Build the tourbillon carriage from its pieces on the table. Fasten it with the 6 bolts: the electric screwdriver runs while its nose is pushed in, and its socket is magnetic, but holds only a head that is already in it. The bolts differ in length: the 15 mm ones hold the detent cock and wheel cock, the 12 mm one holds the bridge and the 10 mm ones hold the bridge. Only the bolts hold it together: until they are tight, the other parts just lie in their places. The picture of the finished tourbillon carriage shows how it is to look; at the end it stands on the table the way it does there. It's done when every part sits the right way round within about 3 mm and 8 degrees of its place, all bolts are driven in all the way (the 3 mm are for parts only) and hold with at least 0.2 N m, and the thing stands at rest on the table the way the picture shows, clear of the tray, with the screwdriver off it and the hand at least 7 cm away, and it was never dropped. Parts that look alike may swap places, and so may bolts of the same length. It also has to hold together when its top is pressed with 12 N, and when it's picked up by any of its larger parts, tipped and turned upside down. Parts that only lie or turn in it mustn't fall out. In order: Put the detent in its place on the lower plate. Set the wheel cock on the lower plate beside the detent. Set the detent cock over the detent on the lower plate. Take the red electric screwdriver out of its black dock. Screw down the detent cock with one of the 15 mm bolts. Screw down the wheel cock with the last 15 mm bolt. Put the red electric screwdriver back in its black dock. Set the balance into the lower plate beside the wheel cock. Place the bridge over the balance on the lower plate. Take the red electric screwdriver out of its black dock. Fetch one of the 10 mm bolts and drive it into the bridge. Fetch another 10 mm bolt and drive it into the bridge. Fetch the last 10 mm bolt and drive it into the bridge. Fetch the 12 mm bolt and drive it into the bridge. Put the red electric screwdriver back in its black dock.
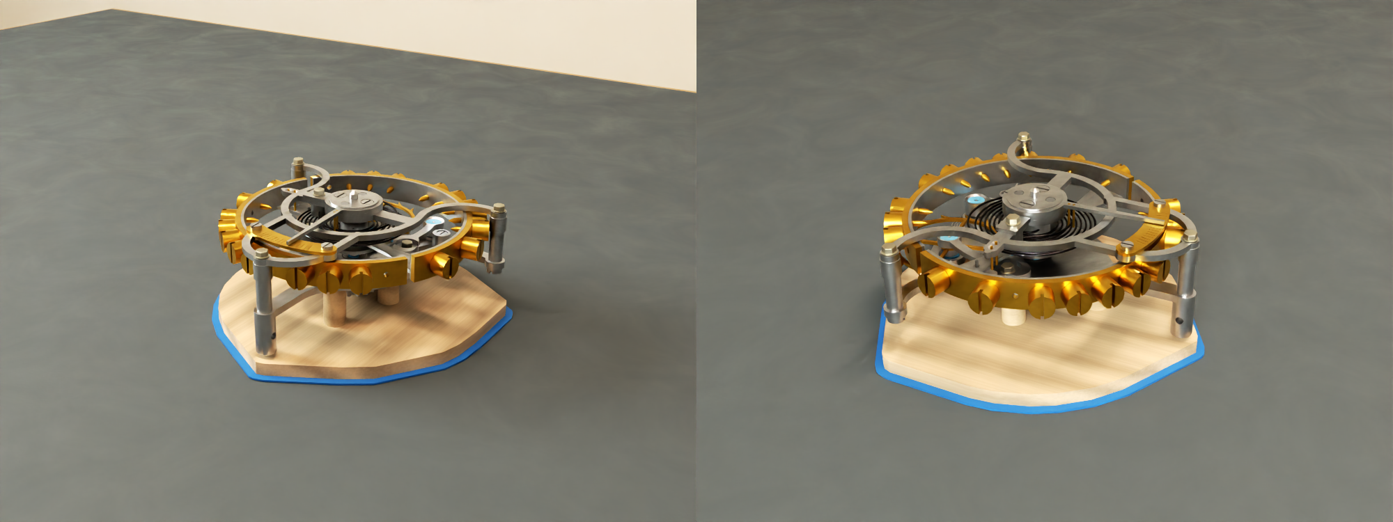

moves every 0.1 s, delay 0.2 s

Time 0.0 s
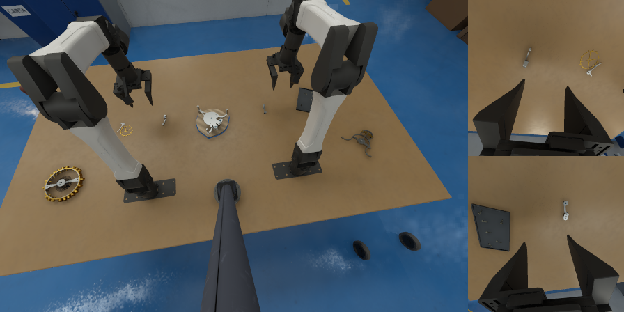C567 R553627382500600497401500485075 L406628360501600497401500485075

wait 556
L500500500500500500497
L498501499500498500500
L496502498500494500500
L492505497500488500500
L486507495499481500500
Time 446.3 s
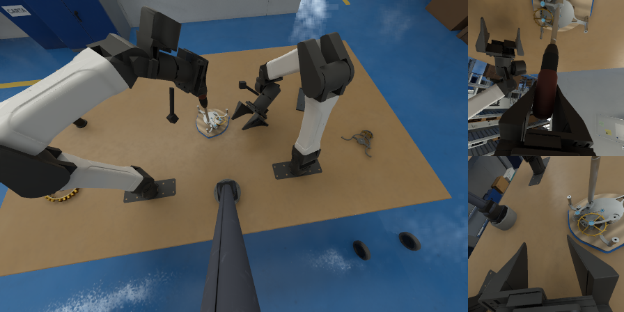C567 R504633341442554439447532579075 L473602353547570554422504563035

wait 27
L506484509
L505488507506500497500
L504493504504500498500
L502498502502500498500
L501501500501500499500
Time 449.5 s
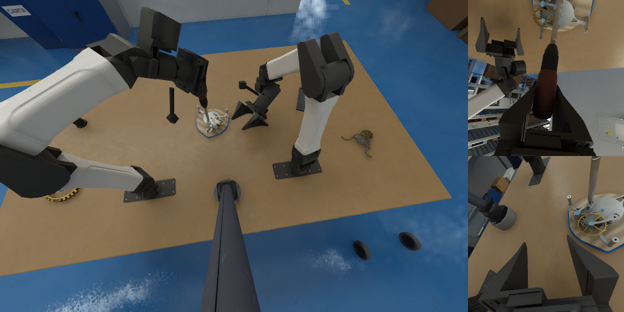C567 R504633341442554439447532579075 L473602353547570554422503563035

L501505497499501500500
L499507494498500501500
L499507493497500502500
L499508494
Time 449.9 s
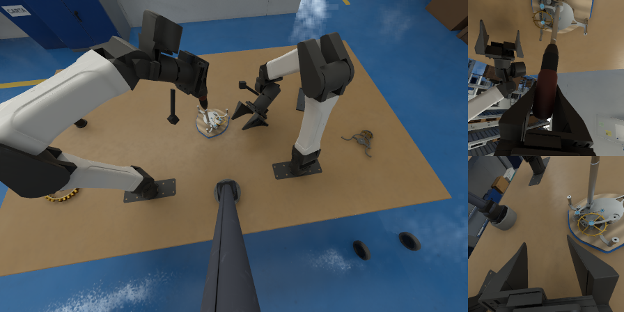C567 R504633341442554439447532579075 L473603353546571554422503563035

hold
hold
hold
hold
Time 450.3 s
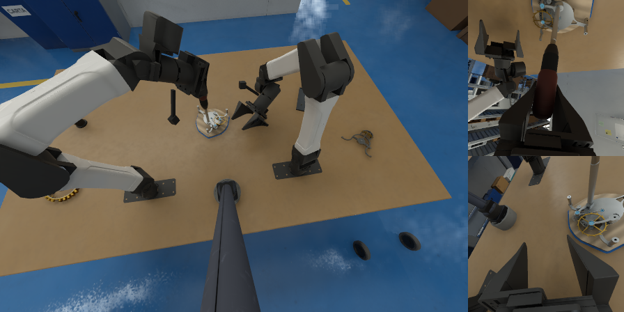C567 R504633341442554439447532579075 L473603353546570554422503563035

hold
hold
hold
hold
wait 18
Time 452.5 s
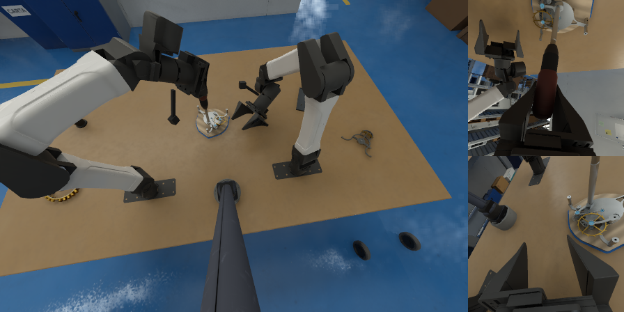C567 R504633341442554439447532579075 L473603353546570554422503563035

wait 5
L498508493
L495512493495500503500
L492516491493499504500
L490522487491499506500
L488527483489500507500
L484534479486500509500
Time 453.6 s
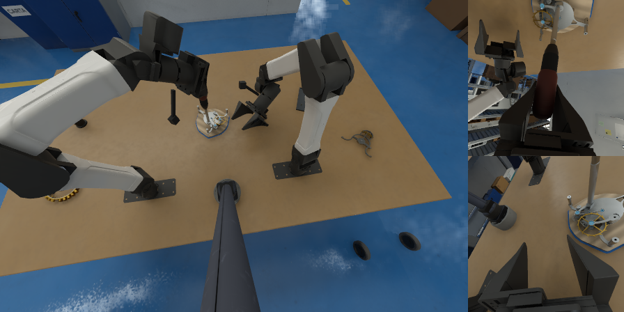C567 R504633341442554439447532579075 L472604353546571554422502563035

L483539475483500511500
L480545470481499513500
L477550467479499514500
L476550467478499514500
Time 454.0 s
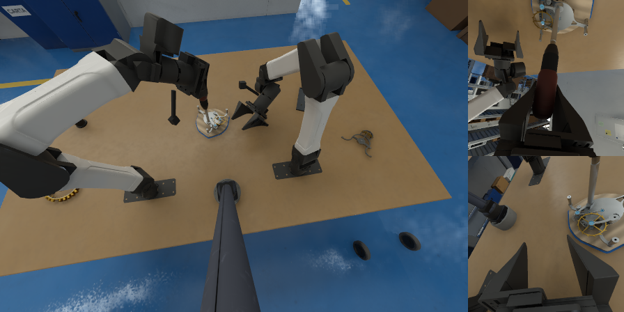C567 R504633341442554439447532579075 L472605353545571554422502562035

hold
hold
hold
hold
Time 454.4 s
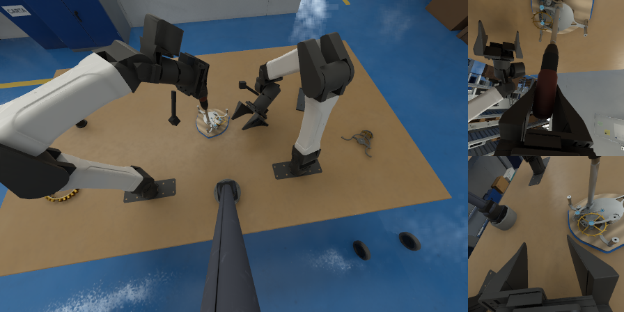C567 R504633341442554439447532579075 L472605353545571554422502562035

hold
hold
hold
hold
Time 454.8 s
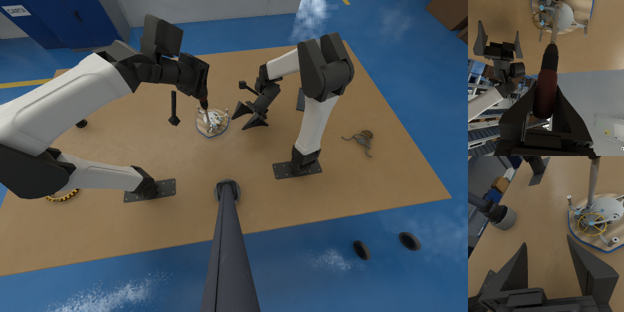C567 R504633341442554439447532579075 L472605353545571554422502562035

L477549467478500515500
hold
L477549467
L477549466478500514500
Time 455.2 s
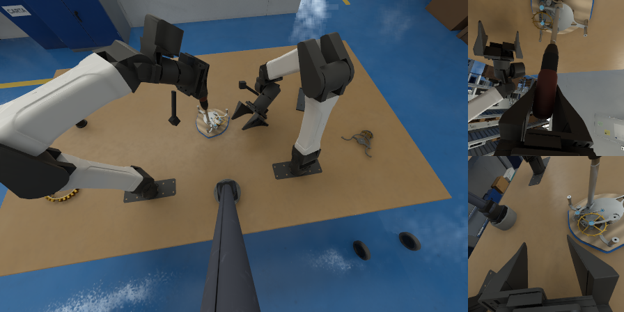C567 R504633341442554439447532579075 L472605353545571554422502562035

hold
hold
hold
hold
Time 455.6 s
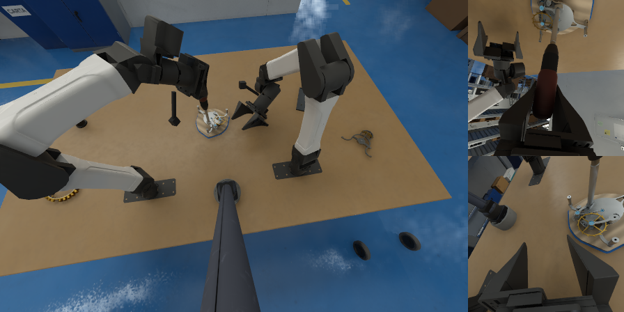C567 R504633341442554439447532579075 L472605353545571554422502562035

hold
hold
L477548467
hold
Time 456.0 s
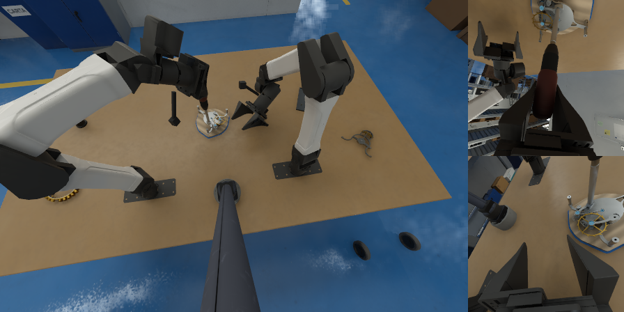C567 R504633341442554439447532579075 L472605353545571554422502562035

hold
L478549466
hold
hold
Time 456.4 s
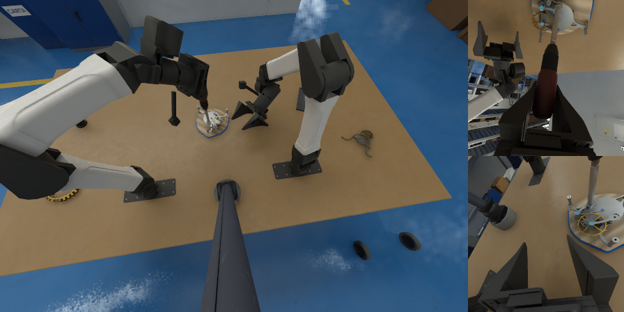C567 R504633341442554439447532579075 L472606353545571554422502562035

L477548467
hold
hold
hold
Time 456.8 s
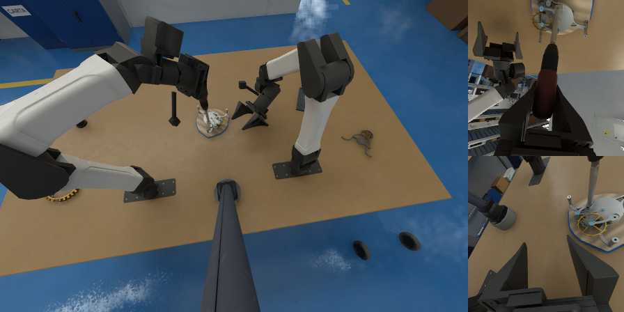C567 R504633341442554439447532579075 L472606353545571554422502562035

L477548466
hold
hold
L477548466
